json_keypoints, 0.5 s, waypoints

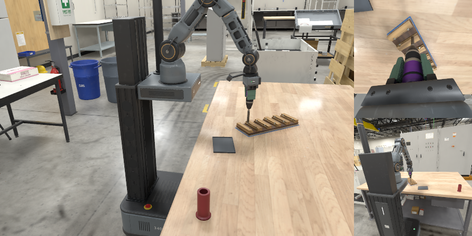R 464 -47 175, 5 2 -100, -26 97 0, 36. Base. Camera 436 -1423 616, -23 90 -38, 97 24 -3
{"arm": {"points": [457.7, -49.1, 295.3, 471.1, -73.8, 175.3, 456.8, -19.9, 175.6]}, "base": [0.0, 0.0, 0.000]}

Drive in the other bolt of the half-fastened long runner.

{"arm": {"points": [456.6, -48.6, 292.5, 468.9, -68.3, 172.6, 457.3, -24.6, 172.8]}}
